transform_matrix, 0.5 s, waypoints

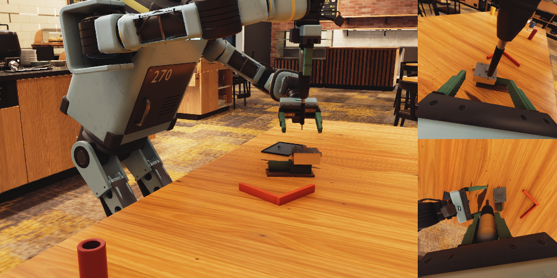R 519 56 281, -1 0 -100, 53 -85 0, 32. L 516 65 116, 39 -80 -45, -90 -43 0, 92. Base. Camera 853 -1081 369, -48 85 -24, 87 49 -1
right matrix: 0.851 0.526 -0.008 0.519 0.526 -0.851 -0.005 0.056 -0.009 0.000 -1.000 0.281; gripper: 0.032
left matrix: 0.196 -0.902 0.385 0.516 -0.408 -0.432 -0.804 0.065 0.892 0.000 -0.453 0.116; gripper: 0.092
base: 0.000 0.000 0.000

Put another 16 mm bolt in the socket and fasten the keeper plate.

right matrix: 0.851 0.526 -0.008 0.518 0.526 -0.851 -0.005 0.025 -0.009 0.000 -1.000 0.262; gripper: 0.000
left matrix: 0.204 -0.902 0.381 0.530 -0.422 -0.432 -0.797 0.040 0.883 0.002 -0.468 0.064
